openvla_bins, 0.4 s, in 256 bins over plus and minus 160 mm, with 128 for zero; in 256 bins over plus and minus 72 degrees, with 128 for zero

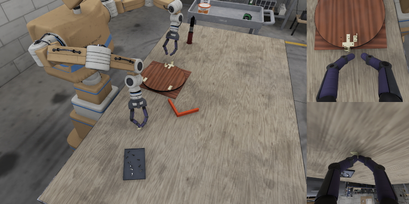R -66 119 1014, 12 95 29, 97 -18 19, 0, tips 0 -7 145, 0 6 146. L 111 -344 1380, -19 94 29, -90 -28 32, 15, tips 0 16 146, 0 -15 146. Base. Camera 824, 1 -70 -71

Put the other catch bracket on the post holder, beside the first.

128 121 122 129 128 128 0 128 128 128 128 128 128 128 128 128 128 128 128 30 128 128 128 128 128 128 128 128 128
